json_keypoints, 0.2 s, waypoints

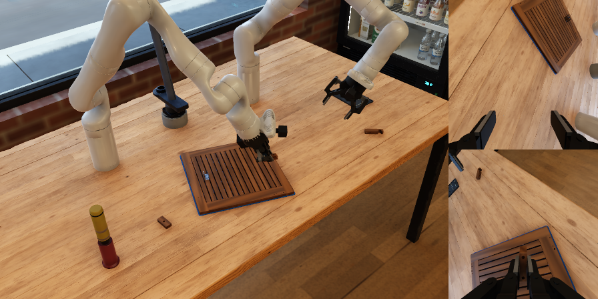R 523 13 898, 1 48 -88, 72 -61 -33, 9. L 498 354 909, -31 -38 -87, -82 -37 44, 80. Camera 1337 -752 1770, -64 47 -61, 62 79 -4
{"right": {"points": [522.2, -44.8, 1003.1, 512.6, 21.9, 902.8, 533.5, 4.0, 893.1]}, "left": {"points": [534.9, 399.3, 1013.9, 457.1, 335.6, 931.3, 539.1, 372.6, 886.6]}}

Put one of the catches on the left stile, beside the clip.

{"right": {"points": [549.5, -17.9, 978.5, 541.6, 17.7, 863.8, 558.5, 6.8, 861.0]}, "left": {"points": [562.5, 413.7, 990.0, 478.8, 372.7, 899.3, 555.3, 425.0, 860.6]}}
